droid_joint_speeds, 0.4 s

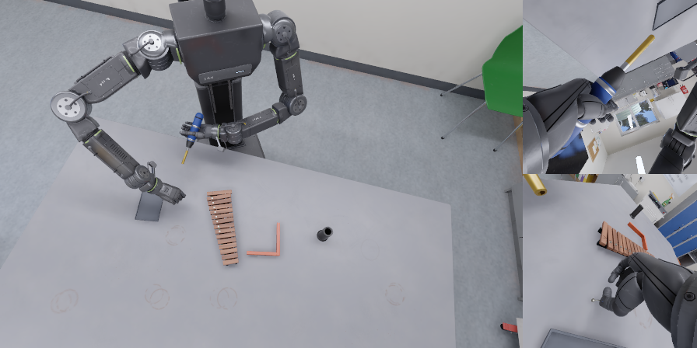R joints 70 73 -115 100 119 -19 -62, 407 -309 45, -1 1 -100, 54 84 0, 3, tips 15 28 90, 15 51 92, 6 36 62, -8 33 55, -18 33 50. L joints 20 16 -77 104 -77 36 -65, 198 -210 191, -17 -83 53, 40 43 81, 0, tips 20 -49 101, 18 -58 103, 3 -37 105, -10 -42 100, -24 -45 91. Torso joints 774. Base. Camera 845 -136 1137, -37 16 -92, 30 95 5

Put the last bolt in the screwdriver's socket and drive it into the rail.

[0.01, 0.00, -0.01, 0.01, -0.02, 0.00, 0.02, 0.96, 0.000, 0.000, 0.000, 0.000, 0.000, 0.000, 0.000, 0.000, 0.000, 0.000, 0.000, 0.000, 0.000, 0.000, 0.000, 0.00, 0.01, 0.00, 0.01, 0.00, 0.00, 0.00, 1.00, 0.000, 0.000, 0.000, 0.000, 0.000, 0.000, 0.000, -0.002, 0.000, 0.000, 0.000, 0.000, 0.000, 0.000, 0.000, 0.000, -0.031, -0.109, 0.178]
